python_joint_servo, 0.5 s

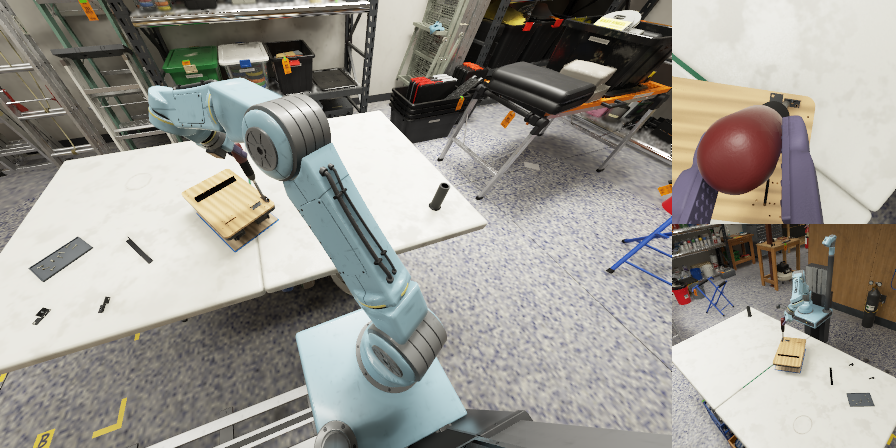R joints -25 38 13 68 -72 95 -124, 630 225 293, 31 -46 -83, -67 -73 16, 34. Torso joints 452. Base. Camera 11 159 673, 59 -21 -78, -34 -94 0
arm.servo_j([-0.429, 0.666, 0.229, 1.181, -1.249, 1.664, -2.166])
arm.gripper.move(0.034)
torso.move(0.452)
base.move(0.000, 0.000, 0.000)

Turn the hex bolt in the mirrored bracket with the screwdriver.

arm.servo_j([-0.320, 0.589, 0.329, 1.326, -1.195, 1.506, -2.039])
arm.gripper.move(0.025)
